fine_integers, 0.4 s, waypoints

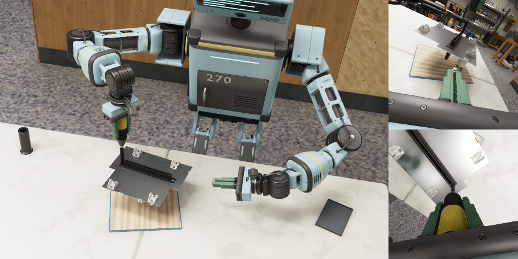R 452 -329 269, 0 0 -100, 81 -58 0, 35. L 480 4 139, -4 -98 -21, -98 0 17, 3. Base. Camera 1718 47 1291, -79 -8 -60, -16 98 7
45166,-32912,26887,27922,14393,23,3524,48000,416,13876,14250,-12398,9549,268,0,0,0

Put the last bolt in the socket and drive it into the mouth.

44846,-30937,29887,27947,14401,9,2526,47984,424,13894,14251,-12398,9546,0,0,48,0
